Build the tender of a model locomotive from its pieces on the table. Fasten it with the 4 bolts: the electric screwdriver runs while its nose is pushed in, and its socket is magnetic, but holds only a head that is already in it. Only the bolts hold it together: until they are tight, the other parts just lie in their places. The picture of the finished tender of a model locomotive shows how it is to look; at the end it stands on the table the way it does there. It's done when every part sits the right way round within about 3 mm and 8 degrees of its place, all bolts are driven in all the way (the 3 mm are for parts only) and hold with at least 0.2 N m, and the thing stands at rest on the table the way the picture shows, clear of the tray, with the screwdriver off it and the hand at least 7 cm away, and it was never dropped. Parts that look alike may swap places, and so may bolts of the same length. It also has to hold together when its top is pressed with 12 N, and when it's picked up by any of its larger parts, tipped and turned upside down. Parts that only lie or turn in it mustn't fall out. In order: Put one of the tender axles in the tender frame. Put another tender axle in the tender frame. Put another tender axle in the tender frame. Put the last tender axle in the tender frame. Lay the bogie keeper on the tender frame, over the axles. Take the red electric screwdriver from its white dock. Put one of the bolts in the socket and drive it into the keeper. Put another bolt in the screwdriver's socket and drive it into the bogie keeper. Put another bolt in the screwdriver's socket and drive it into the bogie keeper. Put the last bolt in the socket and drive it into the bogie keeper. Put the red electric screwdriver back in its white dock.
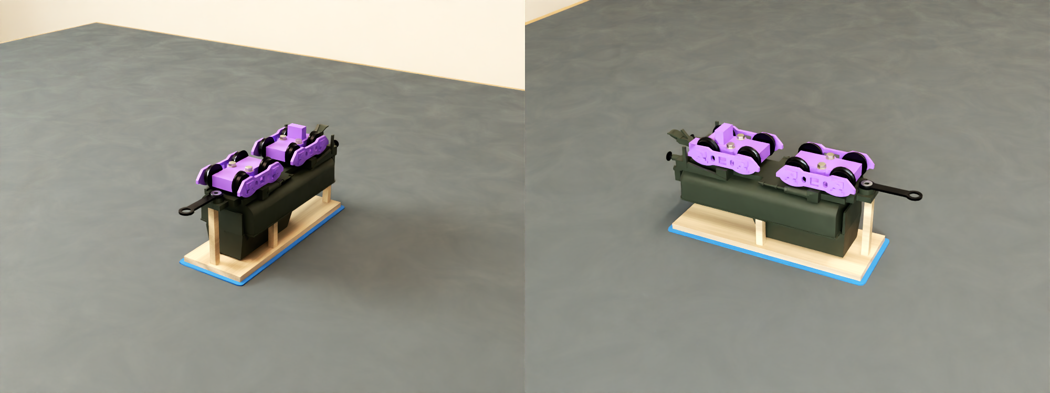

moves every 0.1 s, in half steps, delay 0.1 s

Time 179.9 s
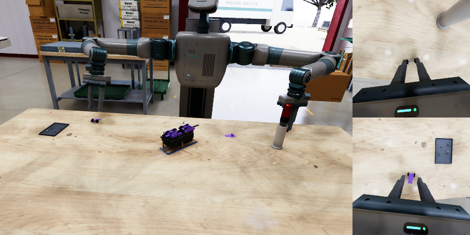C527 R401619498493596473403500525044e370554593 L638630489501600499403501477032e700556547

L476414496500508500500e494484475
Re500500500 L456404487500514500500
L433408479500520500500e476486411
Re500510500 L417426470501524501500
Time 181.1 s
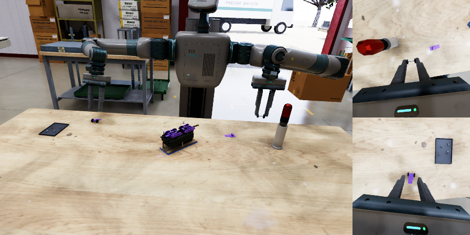C527 R401619498492596473403500525044e370554593 L593606473501600499401501515032e672552492

L377502465499526501500
L377500465499528501500
L378498463499528501500
L380500462499528501500
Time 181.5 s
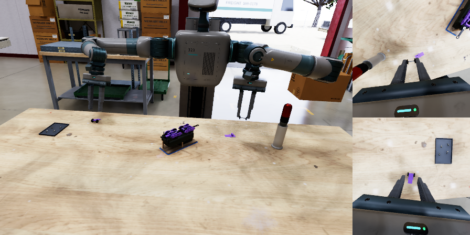C527 R401619498493596473403500525044e370554593 L571606466501600499405501531032e651553476

L381500461499526501500
L381498461499528501500
L378494461499528501500
L377492462499528501500
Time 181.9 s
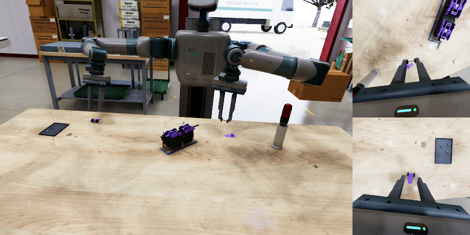C527 R401619498493596473403500525044e370554593 L550606459501600500412501547032e630553466

L377494462497526503500
L377496462497526503500
L377496462497528503500
L378496461499528501500
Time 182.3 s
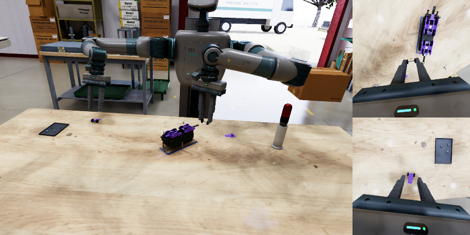C527 R401619498493596473403500525044e370554593 L528605452500600499420500560032e608552461

L383496462499526501500
L392498463499524501500
L408500468497522503500
L426506472497516503500
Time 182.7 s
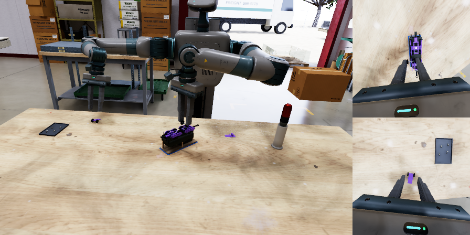C527 R401619498493596473403500525044e370554593 L507605445500600500431500572032e588551460

L446516480
L465526487499504501500
L482528496
L494522500
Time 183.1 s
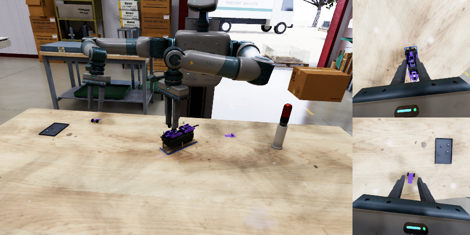C527 R401619498493596473403500525044e370554593 L498608442500600499435500576032e580553461

hold
L503504503
Le500494500
hold
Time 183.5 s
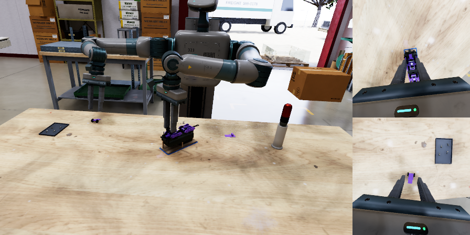C527 R401619498493596473403500525044e370554593 L497611442499600499435500576032e580553461

hold
hold
hold
hold
hold
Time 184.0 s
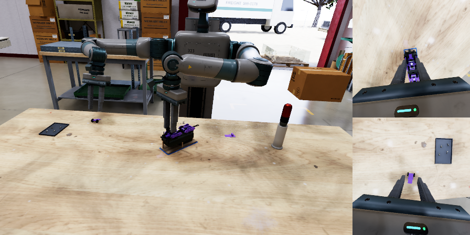C527 R401619498493596473403500525044e370555593 L497611442499600499435500576032e580553461

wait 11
L504502501
L504506501
L504510501
L503508500
L501508501
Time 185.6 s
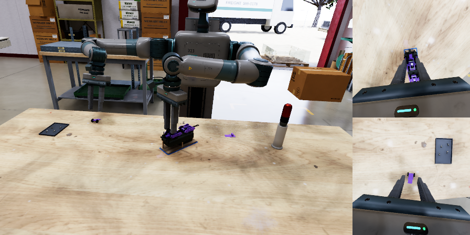C527 R401619498493596473403500525044e370555593 L497613442499600499435500576032e580554461

L501506501
L500506503
L501504501
L501504501
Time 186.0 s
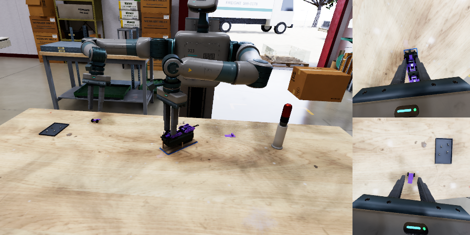C527 R401619498493596473403500525044e370555593 L497614442499600499435500576032e580555461

hold
hold
hold
hold
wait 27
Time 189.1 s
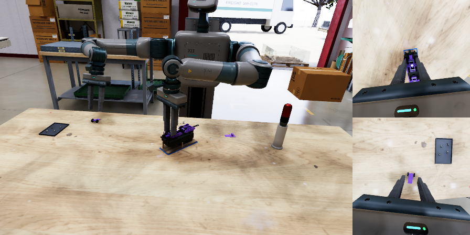C527 R401619498493596473403500525044e370555593 L497614442499600499435500576032e580555461

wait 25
L501498501500500500514
R500508497 L501498501500500500504
R499522493
R496536490 L501498501500500500503
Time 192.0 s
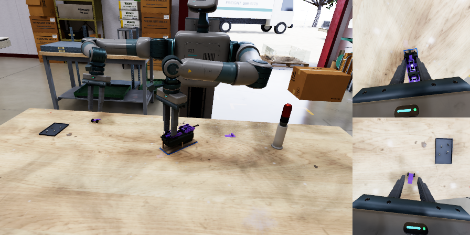C527 R400620498493596473403500525044e370555593 L497614442499600499435500576036e580555461

R494542489499498499500
R496540490 L501494501
R499532493 L503490503
R503522494 L504474504
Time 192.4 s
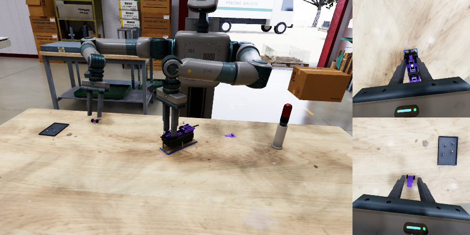C527 R399628496494596473403501525044e370554591 L497614442500600499435500576039e580554461

R504514499 L508456506
R503508500 L531450511499504501500
R500506500 L559456520499508501503
L589472530500514500500
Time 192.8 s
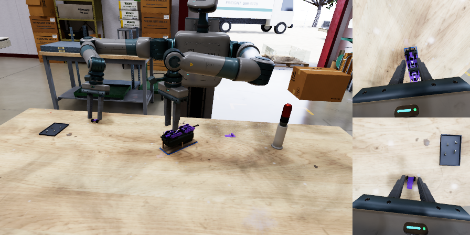C527 R399630495494596472403501525044e369554590 L501607443499600498437501578040e585551461

R501500499500500500484 L606484538500520500496
L613496542501524499500e609504501
L615502546501524499493
R501498501 L616502548501524499500
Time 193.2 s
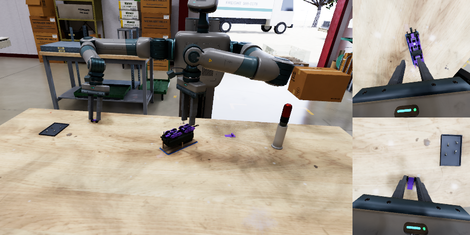C527 R400631495494596472403501524032e369555590 L520605450499600498447501585042e604551461

L622498548501524499500
R501498501499500501495 L625498545501524499500
L623498544503524500497
L617502544503524500500
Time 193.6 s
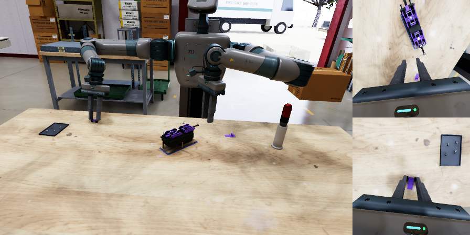C527 R399631495493596472403501525032e369556591 L541605458498600498460501592032e625553464

L615502544501524499500e608504539
Re499492493 L613502542501526499500
L613500542501526499500
L613500542503524497500
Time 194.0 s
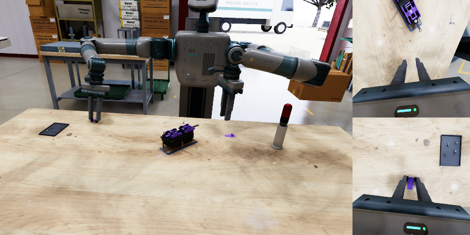C527 R399631495494596472403501525032e369554590 L561606465498600498475501597032e645554472

L609496538501522499497
L598496535501520499500e588494559
Re500500494 L585498531501516499500
L568498525501514499500
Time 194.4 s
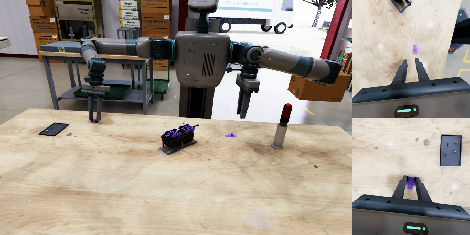C527 R400631495494596472403501525032e369553590 L578605471498600499487501599029e661554483

R501500501 L555502521501512499500
L537498514
L520498508
hold
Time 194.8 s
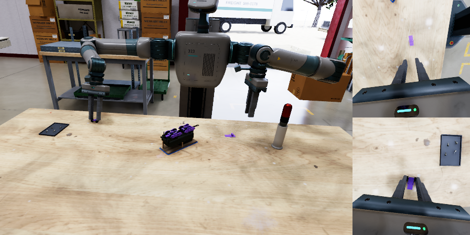C527 R400631495493596472403501525032e369555590 L586605474499600499492501600029e667555488

hold
hold
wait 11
R501490501
R504470501
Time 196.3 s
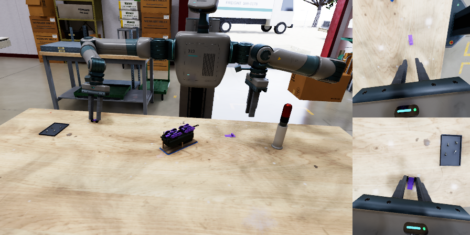C527 R400631495494596472403501525032e369555590 L586605474499600499492501600029e667555488

R517448497501494501500
R542438489504482504500
R571442477507466510500
R598454467510448513500
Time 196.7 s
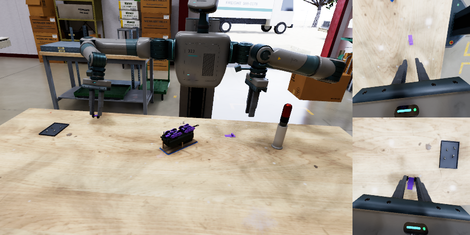C527 R405622493494596473401498516032e369554585 L586605474499600499492501600029e667555488

R614466464511436514500
R620476464513430513500e503478353
R620480467513428513500
R620480467513426513500e521472346
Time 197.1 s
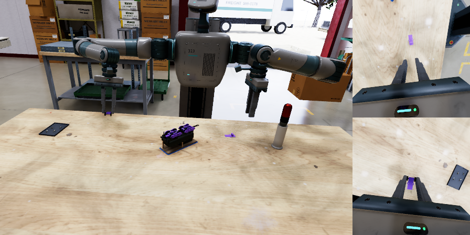C527 R425617487495597478404489475032e369551561 L586605474499600499492501600029e667554488

R622480469511426511500
R619478466511426511500e542470347
R616480466511428508500
R614478464511428508500
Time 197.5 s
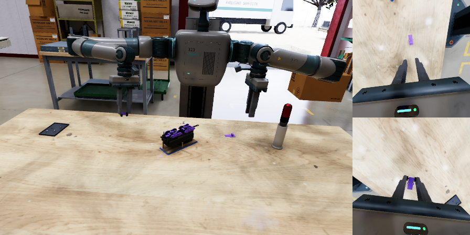C527 R446614481496599483426486435032e375546534 L586606474499600499492500600029e667555488

R616478466510428507500
R616482469510426507500e578472368
R614486470510426504500
R614482470510426504500
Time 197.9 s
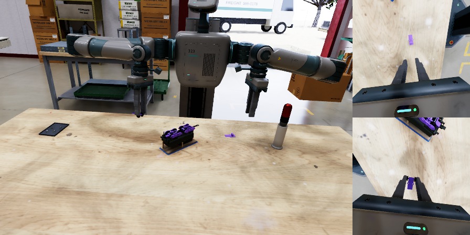C527 R466611475498599489462489408032e388541511 L586605474499600499492501600029e667554488

R614478470508426503500
R616478469508426503500e596478401
R617480470510426501500
R614484467508426500500
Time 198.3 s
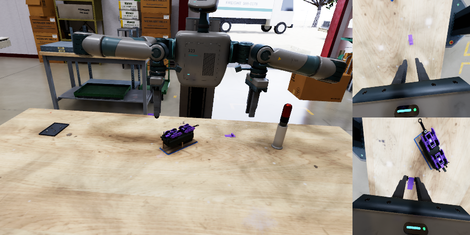C527 R486607469499600495507495400032e405537493 L586605474499600499492501600029e667554488

R613486466507428499500
R610488463507430499500
R606490464506434497500
R595496473506442497500e588504452
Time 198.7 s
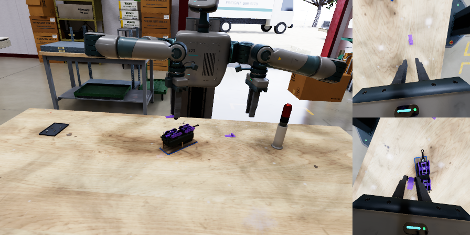C527 R506605462500600500548500412032e423537480 L586606474499600499492501600029e667554488

R575506481503456497500
R554518489501474499500
R533526493
R514528494
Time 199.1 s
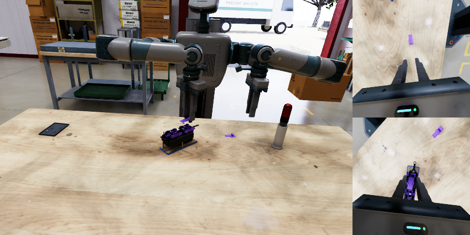C527 R517608459501600502565501424032e434539475 L586605474499600499492501600029e667555488

R503522497
hold
hold
hold
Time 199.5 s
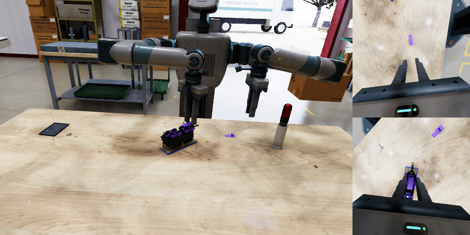C527 R518611459501600502565501424032e435541474 L586605474499600499492501600029e667555488

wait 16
R500502503500500497500
R500506503
R500508503501500496500
R499508504
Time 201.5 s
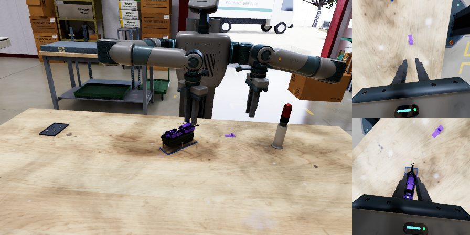C527 R518612459502600502565500424032e434542475 L586606474499600499492501600029e667555488

R499506504
R500506503
R500506503
R500506503
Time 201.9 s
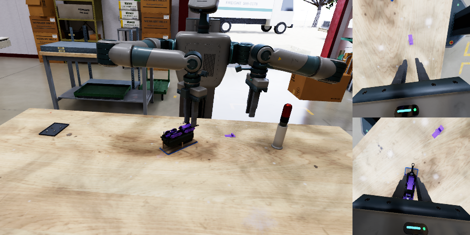C527 R518613459503600503565500424032e433543475 L586606474499600499492501600029e667555488

R500506503
R499506501
hold
hold
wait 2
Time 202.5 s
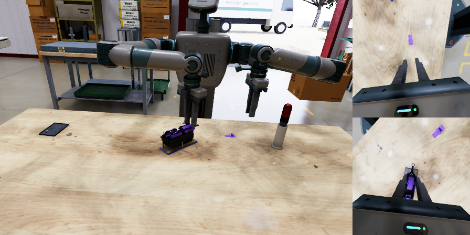C527 R518614459503600503565500424032e434543475 L586606474499600499492501600029e667555488

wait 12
R499502501
R500500503
R500498503
R499496504
hold
R497500503
hold
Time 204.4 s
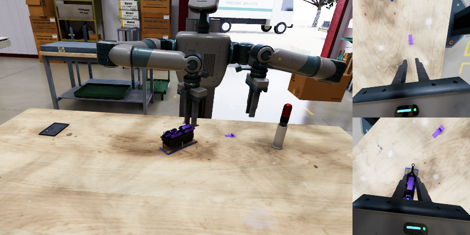C527 R518614459503600503565500424032e433543475 L586605474499600499492501600029e667555488

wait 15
R500498503
hold
hold
hold
hold
R500500503
hold
hold
R499500501
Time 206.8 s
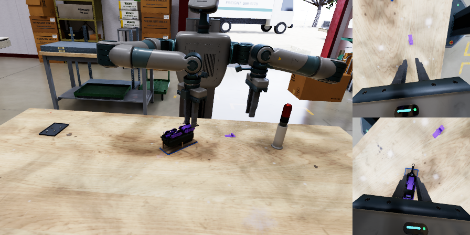C527 R518614459503600503565500424032e434543474 L586606474499600499492501600029e667555488

hold
hold
hold
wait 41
R500498503501500499515
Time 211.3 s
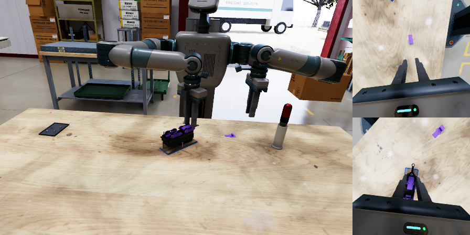C527 R518614459503600503565500424032e433544475 L586606474499600499492501600029e667555488

R500498503501500499504 L487510501
L470524501
R499498501500500500503 L452540503
L438550503
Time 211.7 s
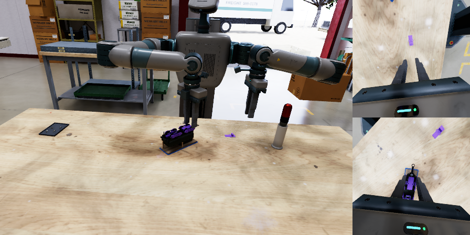C527 R518614459503600503565500424036e433544475 L583608474499600499492500600029e664557486

R497494503 L434556504e443530461
R497488503 L436558504499500499500
R494474503 L446554503
R487460504 L456552504
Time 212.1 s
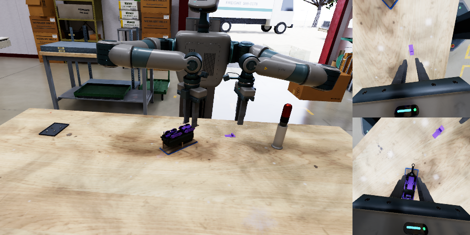C527 R518613459503600503565501424039e433542475 L572618474500600499492501600029e654562479

R463454506500512500500 L472544503
R432462511501526501497 L486538503
R401478514501540501507 L494526503
R381492517503550503500
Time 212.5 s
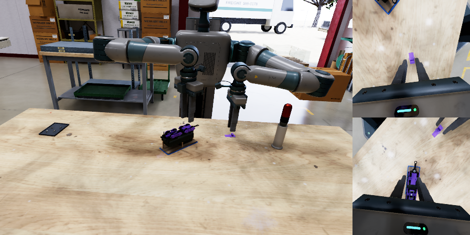C527 R511607460503600503557501418036e424539480 L568626474500600499492501600029e651567478

R373500517504554501500 L499502501
R370506514506556503496e400504575
R373508514506556503500
R374512513504558504496
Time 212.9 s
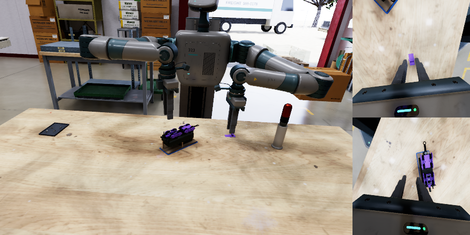C527 R488607463504600504528503404032e405539493 L567628474500600499492501600029e651568478

R374512516504558504500
R371516516504558504500
R369514516506558506500e427512588
R369512516506556506497
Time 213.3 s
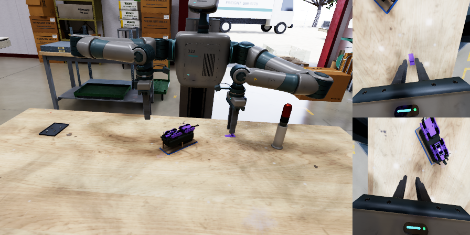C527 R466609465504600506493506400030e390542508 L567627474500600499492501600029e651568478

R371512519504556507500
R376514520503556506500
R377516519503558506500
R378516517504558507496
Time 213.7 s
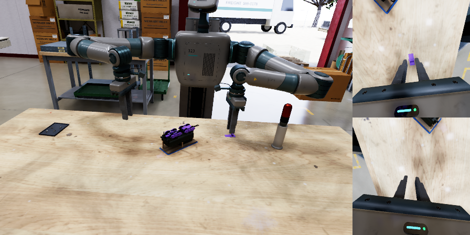C527 R443612468503600507459508409027e380545525 L567627474500600499492501600029e651568478

R380516516504556507500e469508571
R381516514504556507500
R380514513504556507500
R377512516504558507496
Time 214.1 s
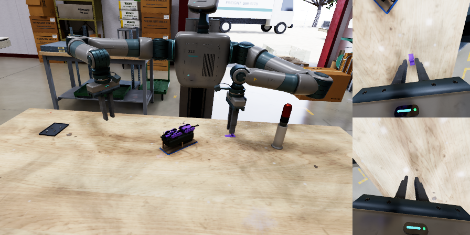C527 R422615470503600509430508429023e374547538 L567627474500600499492501600029e651569477

R374512516504558507500
R373508517504556507500e485504550
R374508519503556508500
R374510519503556508496
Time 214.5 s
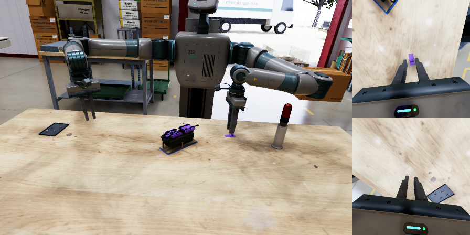C527 R399618473503599511410508458019e371548547 L567627474500600499492501600029e651568478

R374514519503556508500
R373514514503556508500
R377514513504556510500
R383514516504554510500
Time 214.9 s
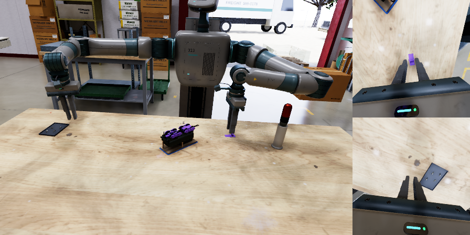C527 R377620475503599512400504492015e370550552 L567627474500600499492501600029e651568478

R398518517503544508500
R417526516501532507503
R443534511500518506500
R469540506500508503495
